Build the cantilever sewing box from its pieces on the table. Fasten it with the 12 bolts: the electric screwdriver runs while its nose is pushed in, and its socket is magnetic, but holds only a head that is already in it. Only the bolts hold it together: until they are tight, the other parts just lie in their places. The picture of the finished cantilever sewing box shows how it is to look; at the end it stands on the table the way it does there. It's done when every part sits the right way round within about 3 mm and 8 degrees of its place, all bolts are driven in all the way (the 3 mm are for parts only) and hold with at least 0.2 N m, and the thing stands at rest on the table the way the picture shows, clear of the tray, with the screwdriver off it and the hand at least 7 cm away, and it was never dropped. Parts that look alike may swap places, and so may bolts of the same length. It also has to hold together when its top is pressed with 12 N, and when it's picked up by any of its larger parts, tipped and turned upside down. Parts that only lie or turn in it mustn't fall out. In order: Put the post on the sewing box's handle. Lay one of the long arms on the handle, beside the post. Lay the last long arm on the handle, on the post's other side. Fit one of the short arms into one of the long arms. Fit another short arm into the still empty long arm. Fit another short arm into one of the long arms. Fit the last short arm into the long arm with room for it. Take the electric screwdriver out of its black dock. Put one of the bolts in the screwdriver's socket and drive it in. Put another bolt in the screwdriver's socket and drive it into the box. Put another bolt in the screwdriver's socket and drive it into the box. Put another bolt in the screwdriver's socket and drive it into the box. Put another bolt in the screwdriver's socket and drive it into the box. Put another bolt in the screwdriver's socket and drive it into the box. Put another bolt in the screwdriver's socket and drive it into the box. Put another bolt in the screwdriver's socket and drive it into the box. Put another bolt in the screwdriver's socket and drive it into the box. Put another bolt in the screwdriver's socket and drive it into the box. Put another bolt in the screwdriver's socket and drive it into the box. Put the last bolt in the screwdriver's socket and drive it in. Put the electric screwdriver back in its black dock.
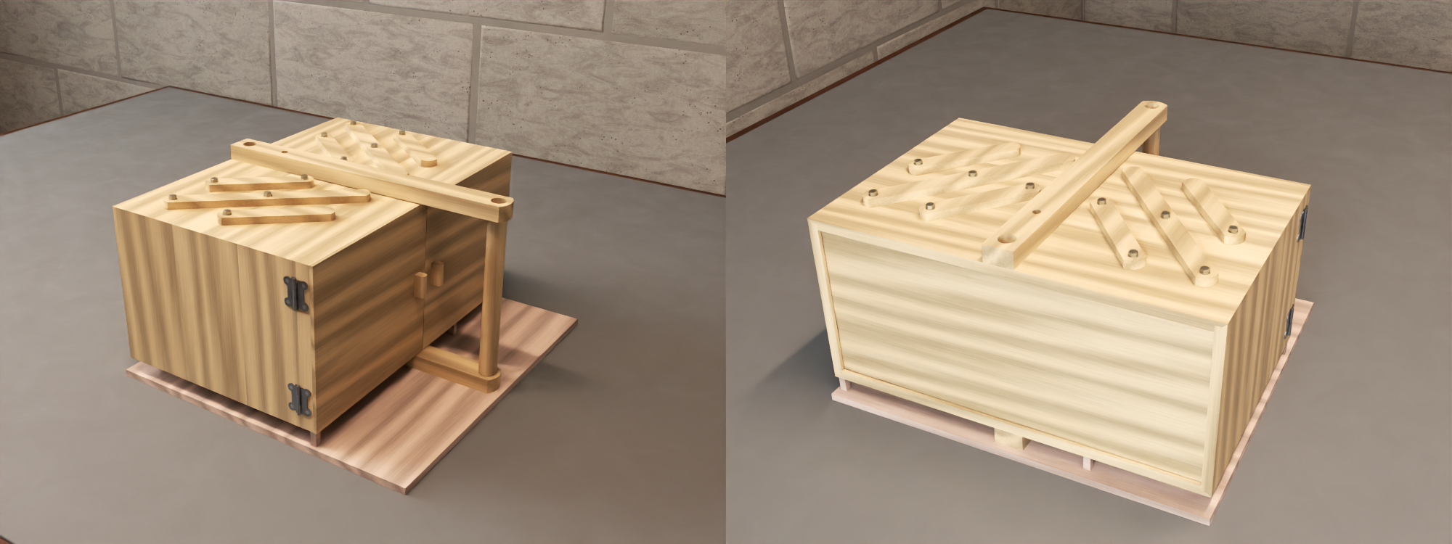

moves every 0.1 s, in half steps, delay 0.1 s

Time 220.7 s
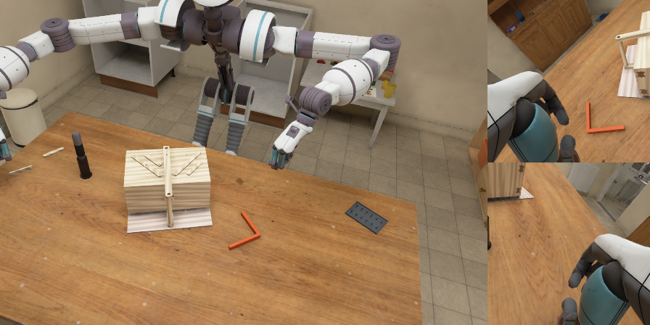C541 R295754527508599506554501416008t524537633i526578635m508554592e319680642 L554717499500600500560500580008t524462633i526421636m509446593e651650599

R453578504
R461564503499504502500
R471544502
R482526501501502502500
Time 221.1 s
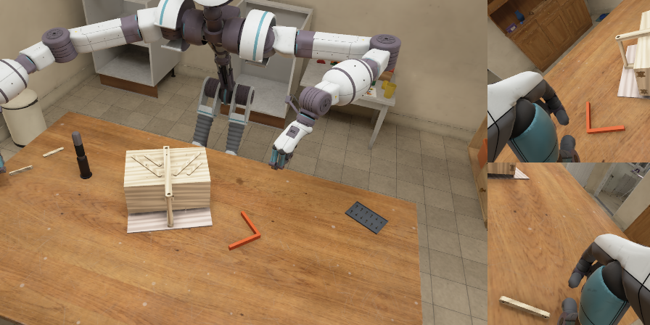C541 R285770528509599506551501414008t524537633i526578635m508554592e322688635 L554717499500600500560500580008t524462633i526421636m509446593e651650599

R492512500
hold
hold
hold
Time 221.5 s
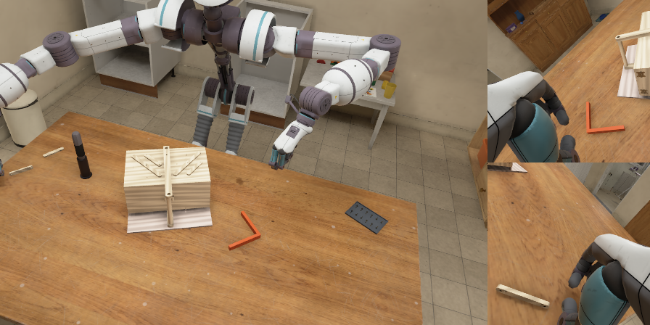C541 R282774528508599506550501414008t524537633i526578635m508554592e323690632 L554717499500600500560500580008t524462633i526421636m509446593e651650599

hold
R500502500 L500502500
Re504492493 L500504500
R500504500e509488487 L500504500
Re514484483
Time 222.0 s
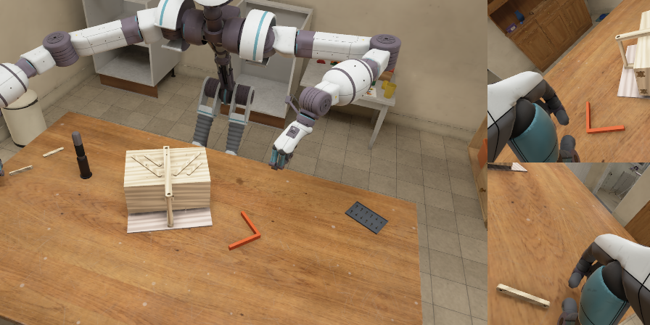C541 R282774528508599506550501414008t524537633i526578635m508554592e324689632 L554717499500600501560500580008t524462633i526421636m509446593e651650599

Re519486480
Re523482474 L500502500
Re528482468
Re534484462
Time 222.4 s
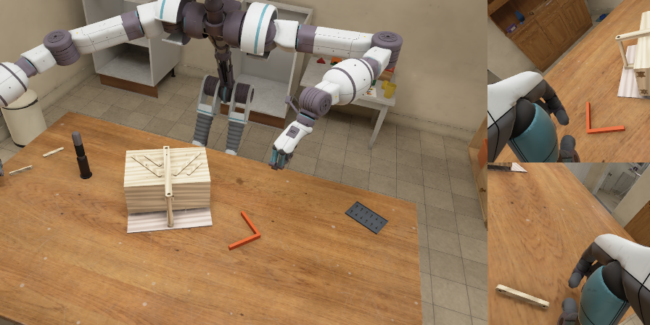C541 R282774528508600506550501414008t524537633i526578635m508554592e327686627 L554717499500600500560500580008t524462633i526421636m509446593e652647598

Re539486457
R500500500e544488451 L500500500
R500500500e544492451 L500498500
R499496498e538494455
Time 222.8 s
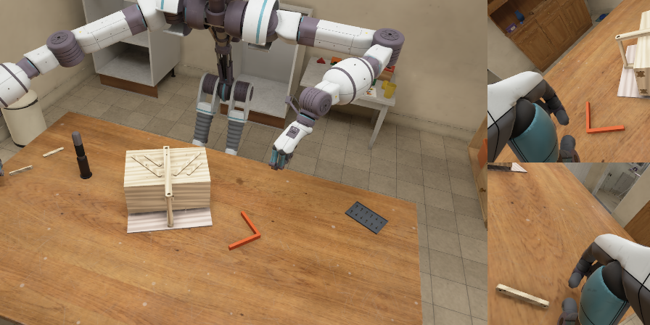C541 R282774528508599506550501414008t524537633i526578635m508554592e335683619 L554717499500600501560500580008t524462633i526421636m509446593e652644597

Re526498469
hold
hold
hold
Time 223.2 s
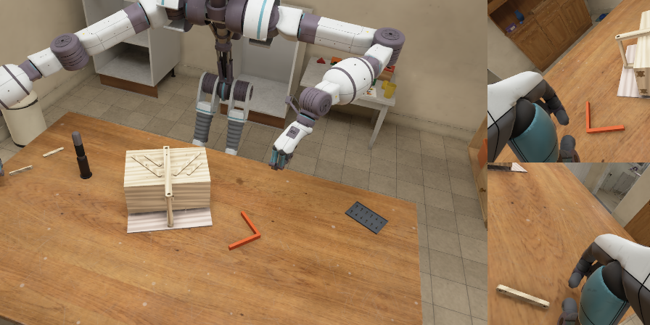C541 R282774528508600506550501414008t524537633i526578635m508554592e341682612 L554717499500600501560500580008t524462633i526421636m509446593e651644597

hold
hold
hold
R500500500
R500500500
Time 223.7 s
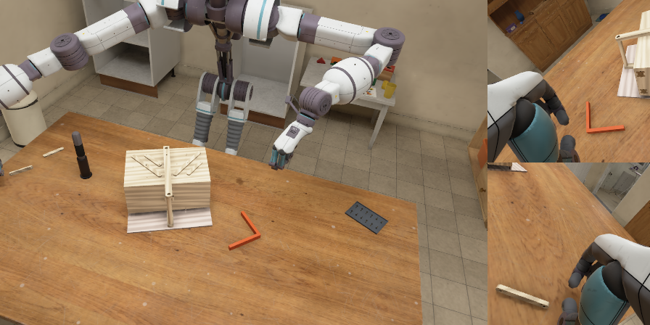C541 R282774528508600506550501414008t524537633i526578635m508554592e341682612 L554717499500600500560500580008t524462633i526421636m509446593e651644597

hold
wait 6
R503500503498500501500t500497500i499503500
R511504515497496503500t500494500i499507500
R518506530495494504500t500490502i499510500
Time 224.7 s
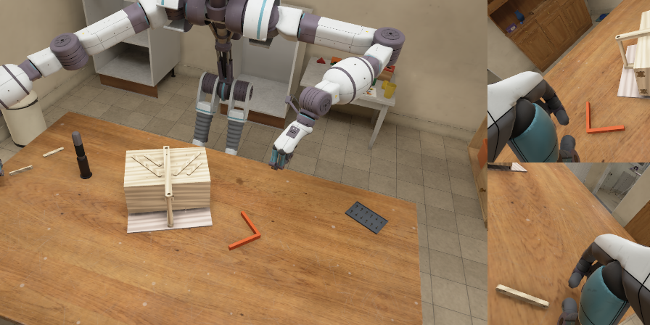C541 R283774528508600506550501414009t524537633i526579635m508554592e339682614 L554717499500600500560500580008t524462633i526421636m509446593e651644598

R531508545494490506500t501491501i499510500
R540508555492488507500t500492501i499507500e449478620
R540514555492488507500t500496499
R534518544493490504500
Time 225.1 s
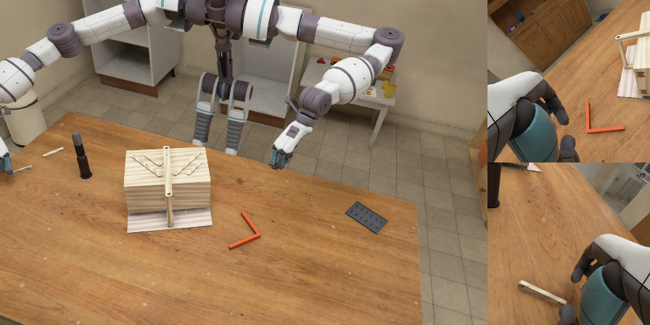C541 R288776536502600503556501417025t524526634i525590635m508554592e328679637 L553717499500600500560500580008t524462633i526421636m509446593e651644597

R521528527
R507528510498496499500
R499530502
R499528502500500500500
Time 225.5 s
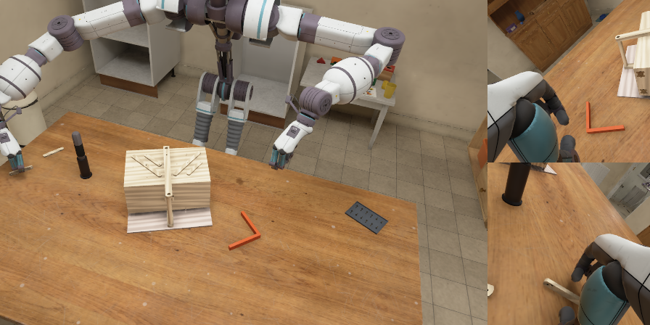C541 R292780542500600500560500420028t524525634i525592635m508554592e326679646 L554717499500600500560500580008t524462633i526421636m509446593e651644597

R497516505
R496506507
R495500510
R495500510
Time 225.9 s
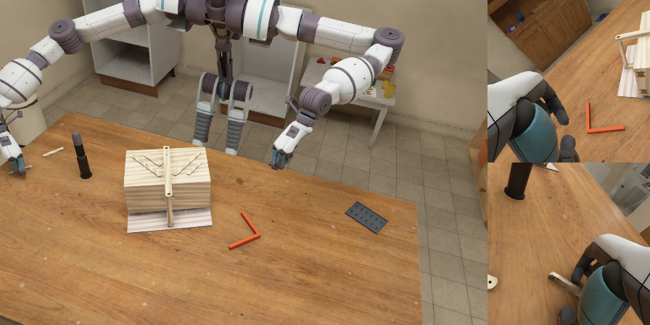C541 R292784543500600500560500420028t524525634i525592635m508554592e327681645 L554717499500600500560500580008t524462633i526421636m509446593e651644597

R494500508
R492500509
R494500508
R495498506
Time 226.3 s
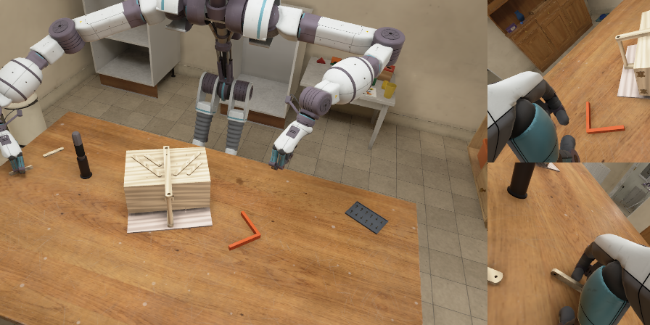C541 R291784544500600500560500420028t524525634i525592635m508554592e327681646 L554717499500600500560500580008t524462633i526421636m509446593e651644597

R499498502
R498494501
R497486497
R493478492501502498500t500502500i500499500e497486490
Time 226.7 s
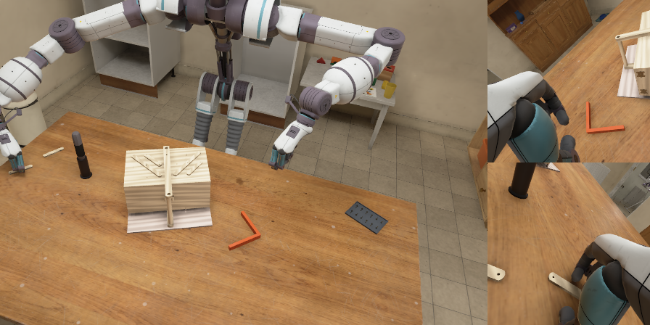C541 R290784545500600500560500420028t524525634i525592635m508554592e326681647 L554717499500600500560500580008t524462633i526421636m509446593e651644597

R481474479503504495500t500505500i501495500
R470472465505508494500t500509500i501492500
R463474455506510494500t500511499i501490500
R458474450508512493500t500499500i500499500
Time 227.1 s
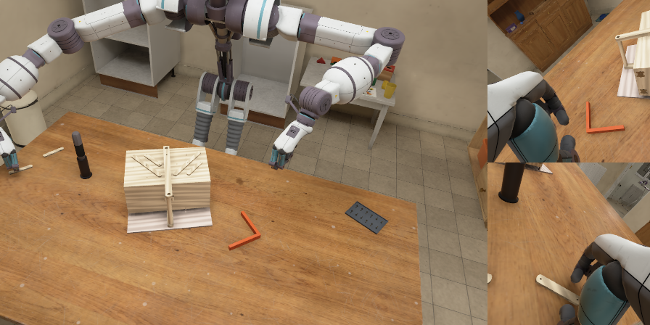C541 R287779542503600501557499418021t524529634i525587635m508554592e328680641 L554717499500600500560500580008t524462633i526421636m509446593e651644597

R464478457506510494500t500500499i500499499m501500498
R476484470505506496500t500501498i500497498m501500496
R490492486t501505498i501495498
Ri501495499m500500496
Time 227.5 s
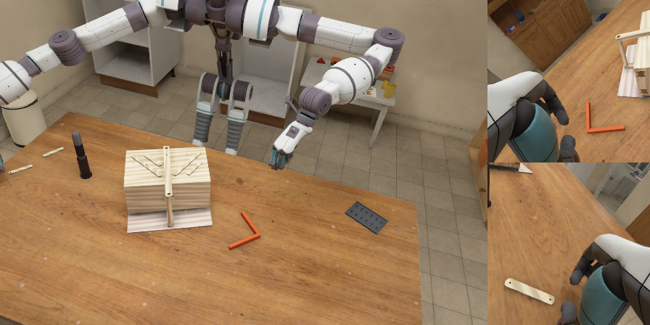C541 R280774533508600504552499415015t524533633i526583634m509554591e337682619 L554717499500600501560500580008t524462633i526421636m509446593e651644597

Rt500504500i500497500m500500496
Rt500503500i500498500m500500496
R499502498t500503500i500498500m500500496
Rt500503500i500497500m500500496
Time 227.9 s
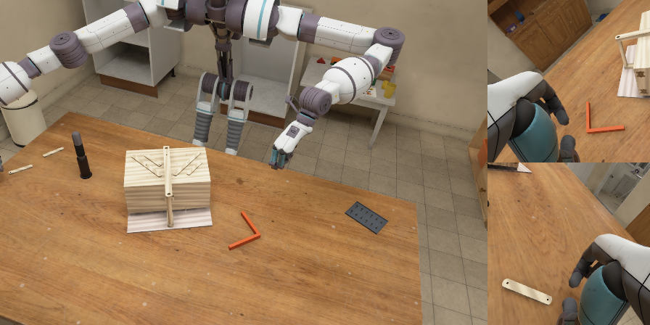C541 R279773533508600505552500414008t525538632i526578633m509554585e338682616 L554717499500600500560500580008t524462633i526421636m509446593e651644597

Rm500500496
Rt499498502i499502502m500500503
Rm500500511
hold
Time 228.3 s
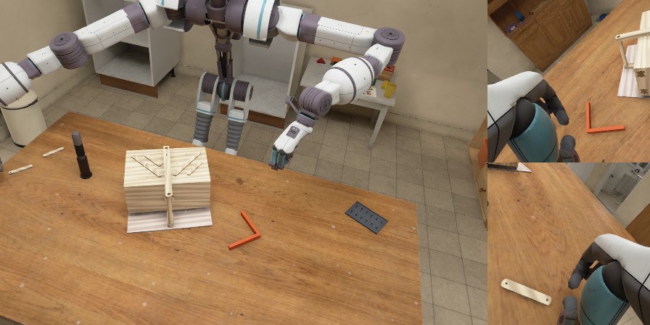C541 R279774533508600505552501415005t524540632i527576634m509554582e339682615 L554717499500600500560500580008t524462633i526421636m509446593e651644597

Rt500499500
R500500500
hold
hold
hold
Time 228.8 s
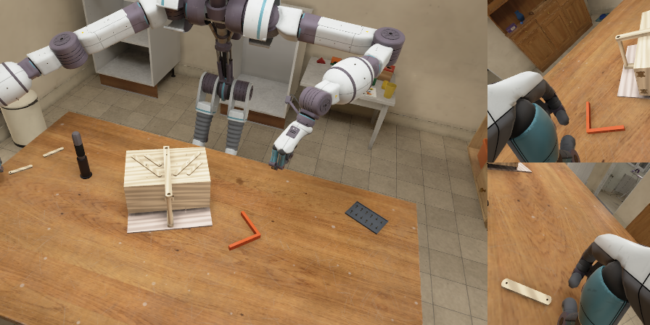C541 R279774533508600505552501415008t524538633i526579635m509554592e339682615 L554717499500600500560500580008t524462633i526421636m509446593e651644597

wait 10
R503502503
R509506508498502499500
R518512518
R530518524495502497500
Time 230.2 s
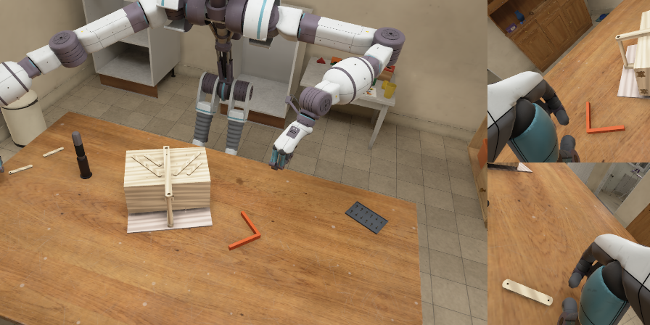C541 R280774533508600505552500414008t524538633i526579635m509554593e336682620 L554717499500600500560500580008t524462633i526421636m509446593e651644597

R538524528494502495500
R538528530493502496500e473500577
R532528524493502496500
R522526516
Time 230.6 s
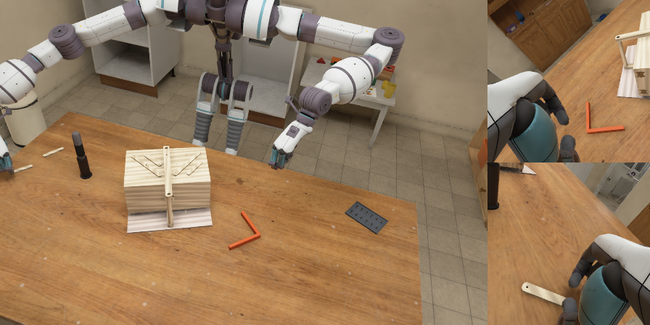C541 R287779538509600502550497414008t524538633i526579635m509554593e330682637 L554717499500600500560500580008t524462633i526421636m509446593e651643598

R512524507
R505520503
R500514500
R500510500
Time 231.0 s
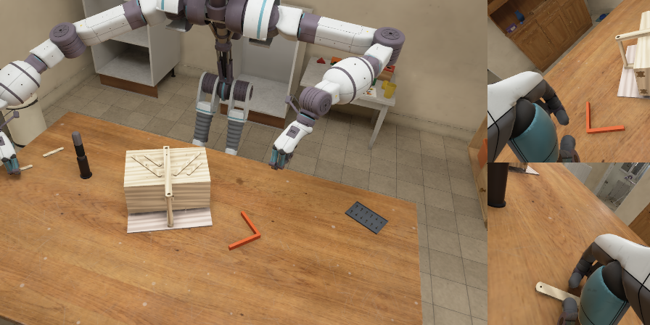C541 R290784540510599500550495413008t524538633i526579635m509554593e329684640 L554717499500600500560500580008t524462633i526421636m509446593e651644597

R500506500
hold
hold
hold
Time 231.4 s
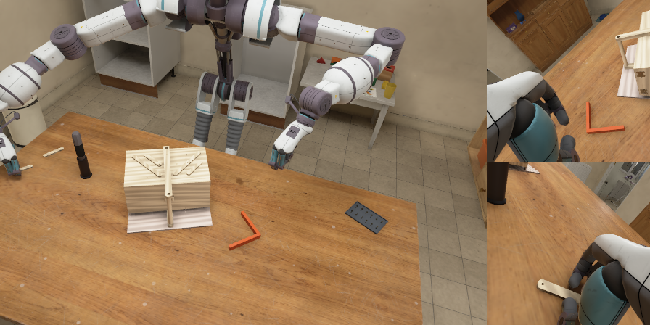C541 R290785540511599500550495413008t524538633i526579635m509554593e330685640 L554717499500600500560500580008t524462633i526421636m509446593e651644597

hold
Rt500502500i500498500
Rt500505500i501495500
R500498500t500505500
Rt500504500i501495500
hold
Rt500502500
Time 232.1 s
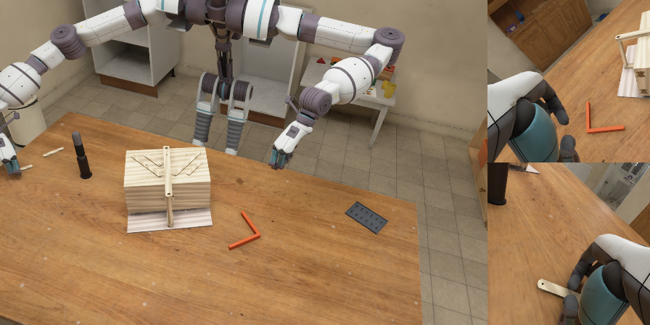C541 R290785540511599500550495413001t524543633i527573636m509554593e330685640 L554717499500600500560500580008t524462633i526421636m509446593e651644597

Rt500499499i500499499
Rt500501498i500497498m500500498
Rt501503498i501495497m500499496
Rt501504498
Rt501505498i501495498m500500496
